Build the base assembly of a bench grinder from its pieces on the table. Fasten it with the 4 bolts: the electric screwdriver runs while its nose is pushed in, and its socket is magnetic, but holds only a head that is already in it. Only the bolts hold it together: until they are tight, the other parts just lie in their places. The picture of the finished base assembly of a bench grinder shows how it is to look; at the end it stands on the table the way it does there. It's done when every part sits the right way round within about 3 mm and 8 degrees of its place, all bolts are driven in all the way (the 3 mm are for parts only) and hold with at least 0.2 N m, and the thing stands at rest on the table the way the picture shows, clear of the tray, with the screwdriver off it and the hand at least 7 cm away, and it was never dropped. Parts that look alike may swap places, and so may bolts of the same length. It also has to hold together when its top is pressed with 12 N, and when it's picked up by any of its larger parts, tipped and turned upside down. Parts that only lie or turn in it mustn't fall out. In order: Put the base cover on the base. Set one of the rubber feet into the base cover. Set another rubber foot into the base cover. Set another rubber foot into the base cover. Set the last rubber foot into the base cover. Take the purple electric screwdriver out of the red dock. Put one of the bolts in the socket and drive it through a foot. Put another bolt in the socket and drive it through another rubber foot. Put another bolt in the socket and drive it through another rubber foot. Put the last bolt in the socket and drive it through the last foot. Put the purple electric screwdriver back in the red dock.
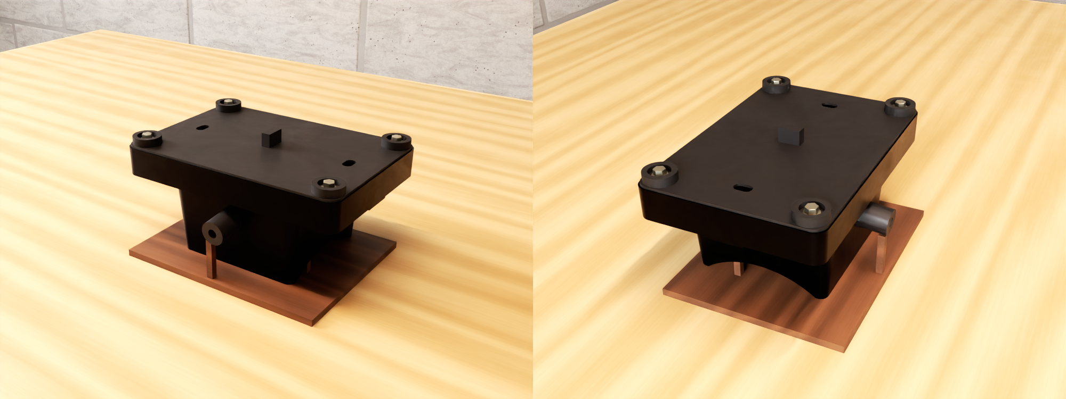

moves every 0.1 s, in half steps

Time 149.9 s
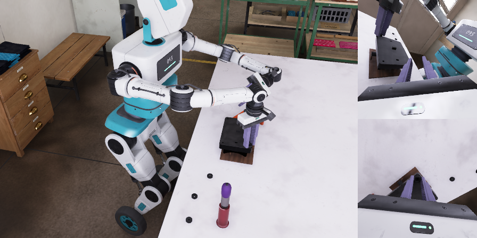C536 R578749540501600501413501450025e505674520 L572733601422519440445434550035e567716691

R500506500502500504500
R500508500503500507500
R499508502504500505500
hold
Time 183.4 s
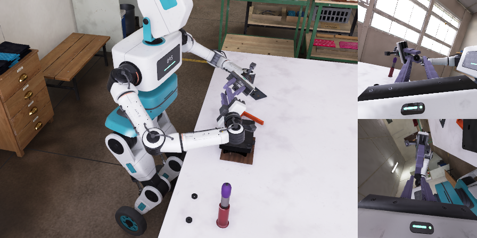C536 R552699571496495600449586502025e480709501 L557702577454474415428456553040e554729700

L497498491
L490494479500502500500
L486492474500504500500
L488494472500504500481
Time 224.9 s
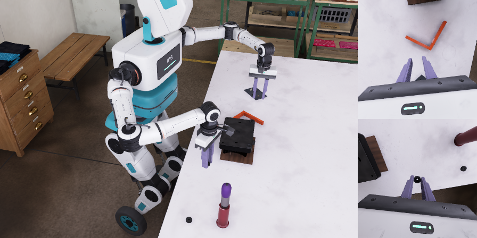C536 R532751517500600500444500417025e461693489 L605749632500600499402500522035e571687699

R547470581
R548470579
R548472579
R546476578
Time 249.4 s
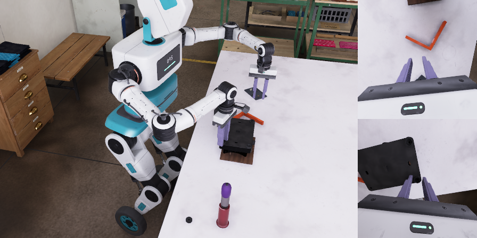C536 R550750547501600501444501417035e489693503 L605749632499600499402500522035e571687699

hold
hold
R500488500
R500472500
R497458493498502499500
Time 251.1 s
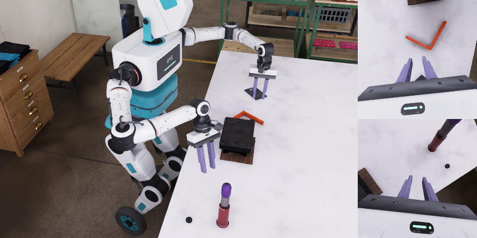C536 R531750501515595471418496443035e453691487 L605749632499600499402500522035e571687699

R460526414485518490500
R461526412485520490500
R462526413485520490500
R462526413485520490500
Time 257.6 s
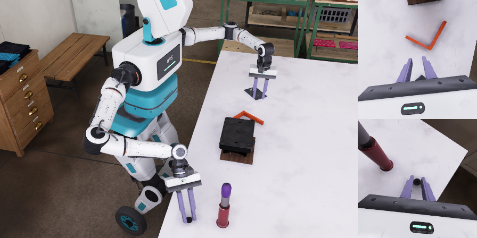C536 R512774461517582445404500471025e430695488 L605749632499600499402500522035e571687699

hold
hold
hold
R500500500500500500496
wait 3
Re496510502
hold
hold
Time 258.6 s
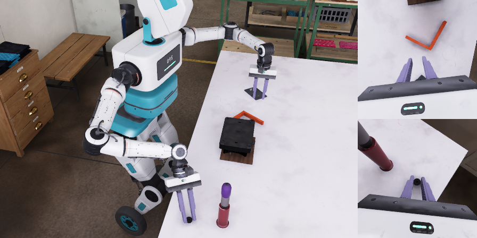C536 R512774461517582445404500471025e430697488 L605749632499600499402500522035e571688699

hold
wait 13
R500496500 L498500499
R500482500 L492498490498498503500
R501466503 L481494478493494510500
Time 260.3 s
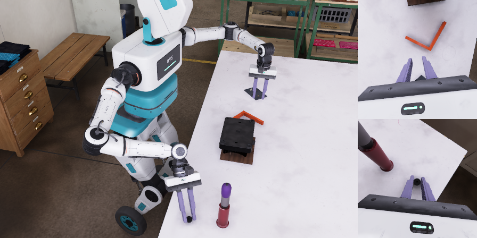C536 R512772461517582445404500471025e429696488 L604749631499600499402499522035e571688699

R503450509506502499500 L465490459486486520500
R507440525515502496500 L450484442482480526500e505500486
R520444552530504492500 L442478429477476533500
R530452576545508487500 L437474423475474536500
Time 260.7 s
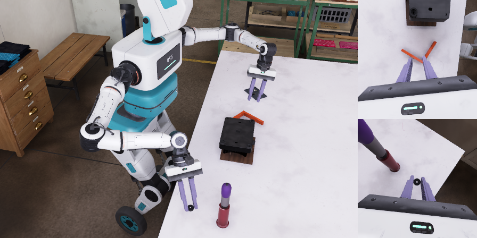C536 R514760467519587455404507474025e428691488 L594745619481597484402482509035e572688696

R534462591552510485500 L436476420474474538500
R536468595555508484500 L436472420473474540506
R537474598555508484500 L436470420473472540500
R540474598555510484500 L436468420473472540500
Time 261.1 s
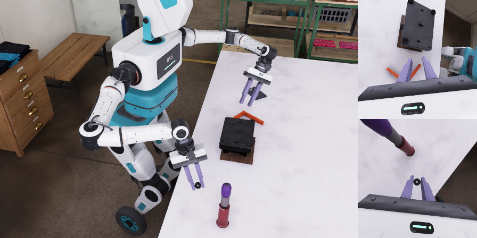C536 R522753488527596490404526487025e429690488 L580739602460583460411455496035e572693694

R539474599556510482500 L438466421471472538500
R539472599557508484500 L438466421471472538500
R537472598557508484500 L441468420474472538500e492530509
R538472596556510482500 L443470420474474538500
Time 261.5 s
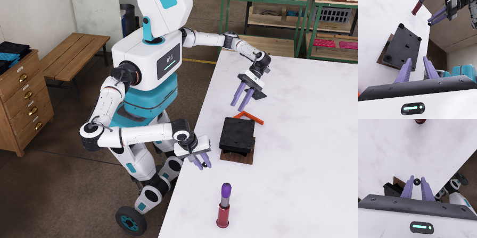C536 R530747509539588527408538507025e429692488 L567732584451559436429430490041e571700696

R536470595556510482500 L445470418473474535500
R536466595556508482500 L446472419475476533500
R538464594556508482500 L451480423480478530500
R539464592555510484500 L457488429484482523500
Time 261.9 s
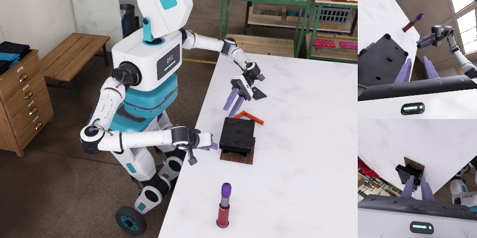C536 R538739530552564556414541531025e428696488 L555726566452534419451413493041e569709693

R536464585552510485500e505522503 L465496442488490514500
R531464575546508486500 L473504457493494507500
R525470559535506488500 L486504474
R518478541526504491500 L494502488
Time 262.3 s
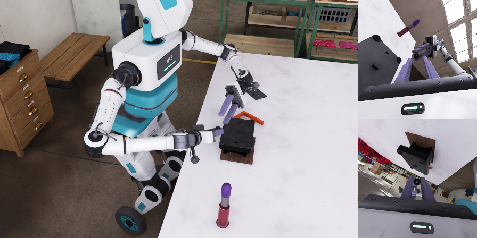C536 R545732546561537570421536549025e430701489 L550726556454526415458409495041e569713688

R509488523515502496500 L498502496
R503496509
R501500503501500498500
hold
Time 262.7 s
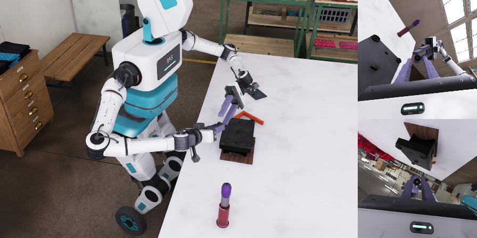C536 R547730550562531572422534553025e431703490 L549726556454526415458410495041e569713688

hold
hold
hold
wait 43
L496502492
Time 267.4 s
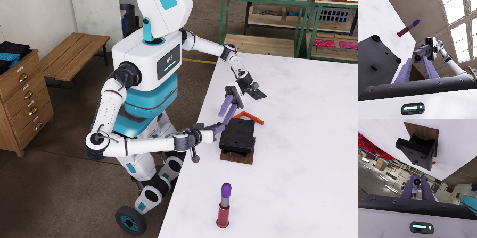C536 R547730550562531572422534553025e430703490 L549727556454526415457410495041e569713688

L491504482
L486508474
L485508473500498500481
L489506480
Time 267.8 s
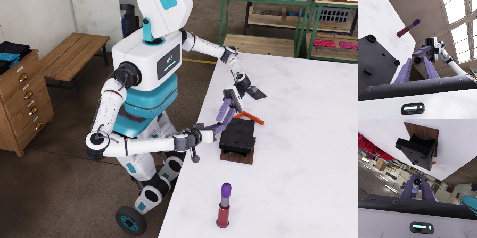C536 R547731549562531572422534553025e430703490 L546728550455526415458409495041e569714683

L494502491500500500500
hold
hold
hold
hold
L500500500500500500496
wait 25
R500500500500500500515
R500500500500500500510
hold
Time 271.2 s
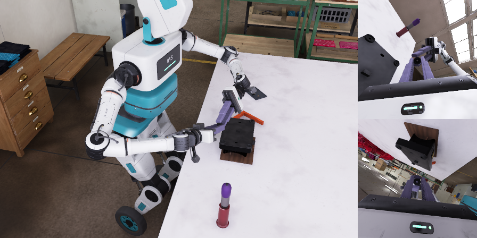C536 R547731550562531572422534553025e430703490 L546728550455526415458410495024e570714682

hold
hold
hold
R498500499 L501500503
R494502491 L507496515
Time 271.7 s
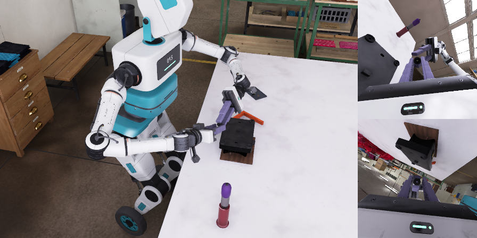C536 R546731549562531572422534553035e430703490 L546728550455526415458410495024e570714682

R489504480 L515492527
R483508469 L524490543504500498500
R479512464 L528490555508502496500
R483510469 L527500560521502488500
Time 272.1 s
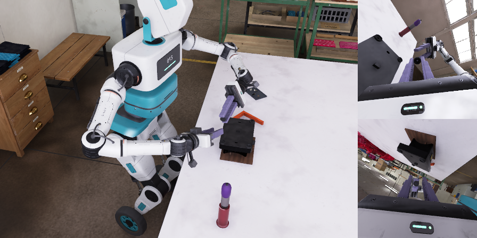C536 R543732543562531572422534553035e426702490 L551726559455529415456411493024e569711690

R488508475 L522514556535502481500
R492506487 L518522549543502476500
L514526543547502474500
L511526541551502472500
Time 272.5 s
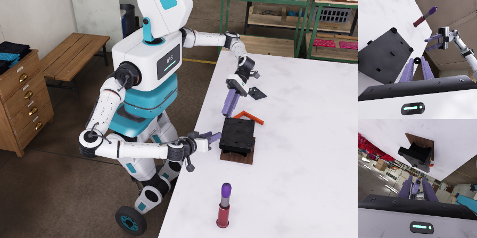C536 R541733540562531572422534553035e425701490 L555730570462559429442425469024e573696693

L510524538551502472500
L513522538551502472500
L513520538551502472500
L513520541549502471500
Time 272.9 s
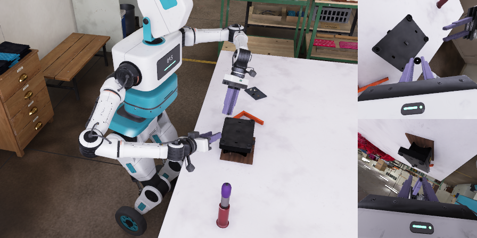C536 R541733540562531572422534553035e425701490 L557735579477588458429456446024e576682682

L512522542548504472500
L512528542547504474500
L514536539543502476500
L510542528530500482500
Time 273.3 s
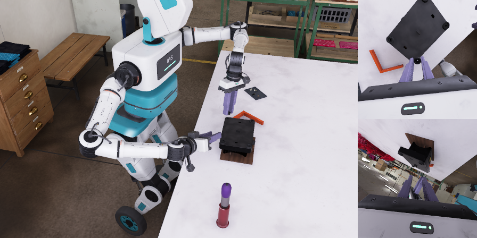C536 R541733540562531572422534553035e425701490 L560742588495600492422491438024e577674667

L505544518517500490500
L500532510
L501516503
L500506500500500500500
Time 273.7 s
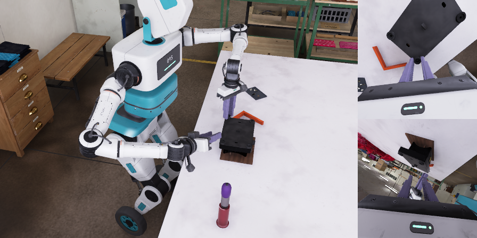C536 R541733540562531572422534553035e425701490 L561748590500600500422499438024e577676664

hold
hold
hold
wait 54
L500504500
